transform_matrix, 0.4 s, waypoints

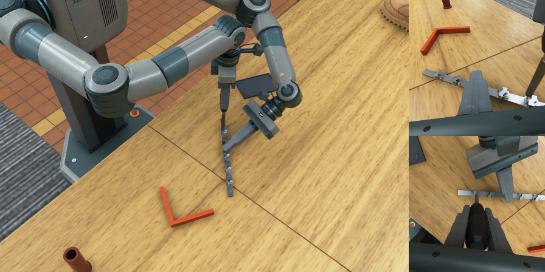R 593 81 168, 0 0 -100, 62 -78 0, 28. L 662 20 44, -29 -80 -52, -94 34 1, 0. Base. Camera 1058 -569 1020, -39 47 -79, 76 65 0
right matrix: 0.785 0.620 -0.003 0.593 0.620 -0.785 0.000 0.081 -0.002 -0.002 -1.000 0.168; gripper: 0.028
left matrix: -0.173 -0.941 -0.292 0.662 -0.494 0.340 -0.800 0.020 0.852 0.006 -0.524 0.044; gripper: 0.000
base: 0.000 0.000 0.000

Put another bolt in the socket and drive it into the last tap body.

right matrix: 0.784 0.620 0.001 0.591 0.620 -0.784 0.004 0.081 0.003 -0.003 -1.000 0.164; gripper: 0.019
left matrix: -0.173 -0.941 -0.292 0.662 -0.495 0.340 -0.800 0.020 0.852 0.006 -0.524 0.044
